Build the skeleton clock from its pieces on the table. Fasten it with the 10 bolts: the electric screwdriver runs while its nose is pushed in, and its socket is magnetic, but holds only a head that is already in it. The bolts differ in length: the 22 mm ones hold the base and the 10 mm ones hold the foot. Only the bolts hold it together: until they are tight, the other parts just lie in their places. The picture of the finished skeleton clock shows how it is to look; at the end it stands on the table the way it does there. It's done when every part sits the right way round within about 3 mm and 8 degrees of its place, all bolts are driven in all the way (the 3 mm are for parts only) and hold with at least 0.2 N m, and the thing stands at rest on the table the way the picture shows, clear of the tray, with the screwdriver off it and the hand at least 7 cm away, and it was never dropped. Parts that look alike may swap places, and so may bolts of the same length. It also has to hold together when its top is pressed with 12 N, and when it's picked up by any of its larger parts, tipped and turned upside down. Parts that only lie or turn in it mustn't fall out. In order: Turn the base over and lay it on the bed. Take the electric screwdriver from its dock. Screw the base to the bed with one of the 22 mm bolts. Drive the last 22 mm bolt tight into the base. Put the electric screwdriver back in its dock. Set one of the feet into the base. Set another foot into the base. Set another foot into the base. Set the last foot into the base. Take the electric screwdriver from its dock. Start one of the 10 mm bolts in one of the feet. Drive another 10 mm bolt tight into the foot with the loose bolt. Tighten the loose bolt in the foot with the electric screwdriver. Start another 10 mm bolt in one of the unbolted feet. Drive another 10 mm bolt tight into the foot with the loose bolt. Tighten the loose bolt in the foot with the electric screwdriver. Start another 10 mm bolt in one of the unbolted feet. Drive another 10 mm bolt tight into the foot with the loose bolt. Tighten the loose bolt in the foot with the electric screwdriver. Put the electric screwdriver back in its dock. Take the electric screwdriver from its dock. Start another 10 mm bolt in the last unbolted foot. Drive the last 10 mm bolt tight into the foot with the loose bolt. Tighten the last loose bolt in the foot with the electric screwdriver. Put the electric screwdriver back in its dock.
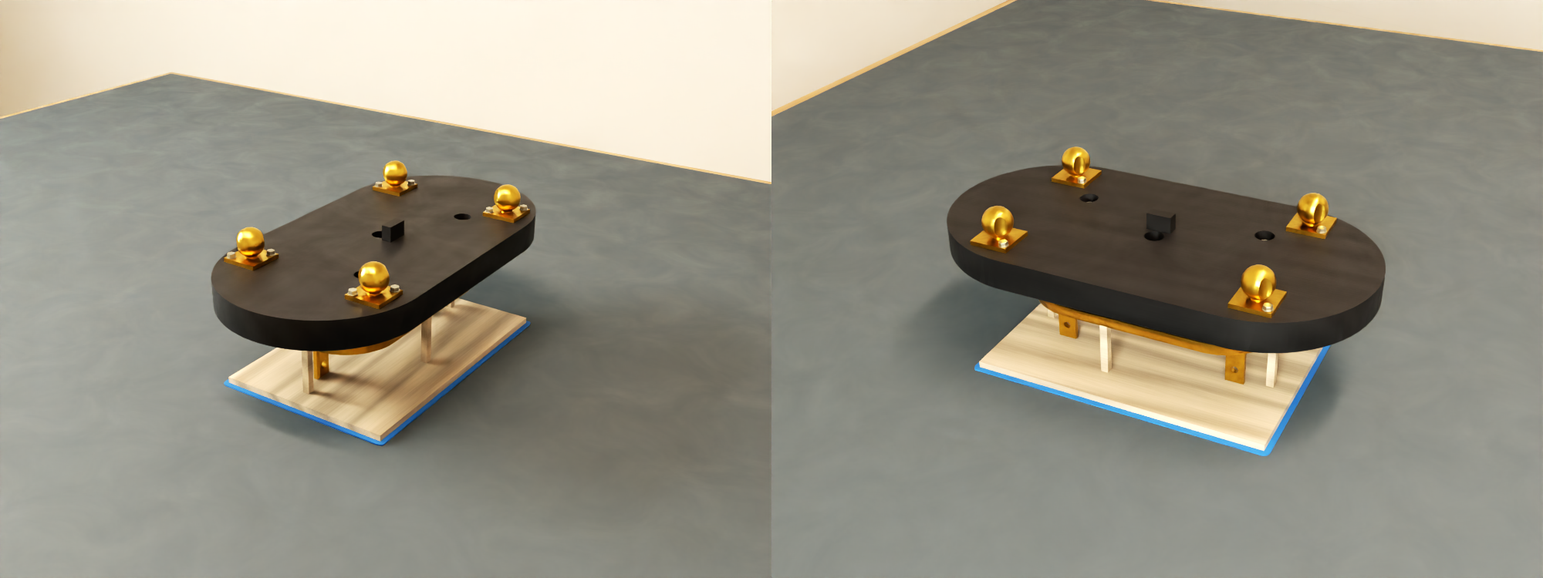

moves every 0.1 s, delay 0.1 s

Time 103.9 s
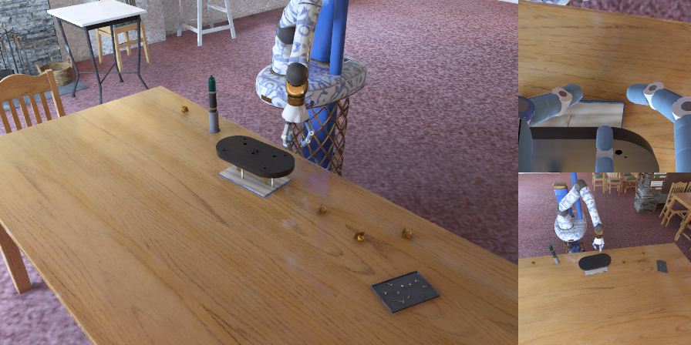C533 R539708614502600502534501406050t500467647i529517646m472517647e549580668

R498506498
R498503498
R498500498
R498499498
R499499498
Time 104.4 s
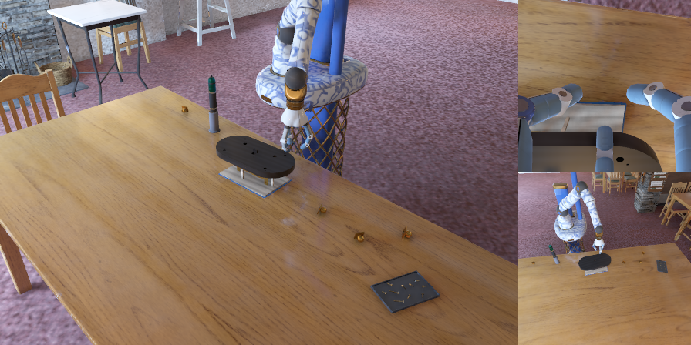C533 R538710613502600502534501406050t500467647i529517646m472517647e548582666

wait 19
R499500500
hold
R498499499
R498500499m499500500
hold
